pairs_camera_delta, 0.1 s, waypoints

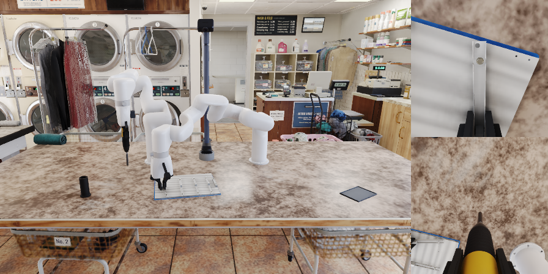R -423 -18 1464, 1 96 27, -42 -24 87, 35. L -213 233 1362, 0 96 28, -90 12 -41, 11. Camera 627, 0 -96 -27

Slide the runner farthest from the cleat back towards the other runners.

R: position x=+1 y=-1 z=-1 rotation rx=+0.0 ry=-0.2 rz=+0.0 grip=-35 | L: position x=+0 y=-1 z=+0 rotation rx=-0.2 ry=+0.0 rz=-0.1 grip=-11
